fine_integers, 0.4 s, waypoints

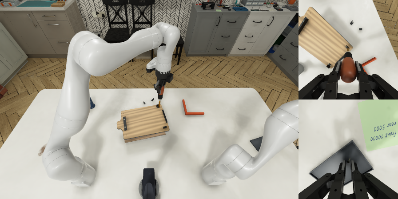R 236 -744 788, 0 0 -100, -37 -93 0, 12. L 456 -73 1022, 0 1 -100, 83 -56 0, 34. Camera -84 -1 1581, 63 -1 -77, -1 -100 0
23574,-74351,78840,-30853,5857,70,1206,45609,-7275,102180,-27683,-14696,-57,3379

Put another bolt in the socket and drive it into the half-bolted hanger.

23604,-74371,78866,-30839,5852,-34,1206,45603,-7280,102594,-27738,-14718,-89,29
